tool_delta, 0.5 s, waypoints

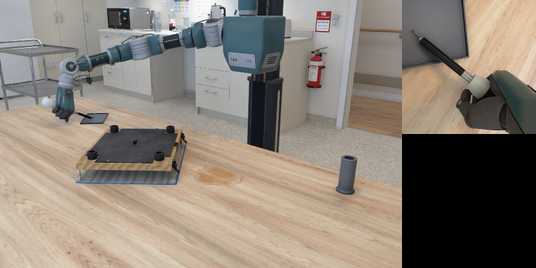R -597 454 1529, -58 81 12, 49 46 -74, 0, tips 35 64 102, 20 38 67, 5 37 67, -10 33 63, -22 32 60. Base. Camera 472, 0 32 95, 100 1 0

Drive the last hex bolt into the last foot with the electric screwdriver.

R523497492500500500500t499500500i501508491m501508493r500509492l500509490 B500500500
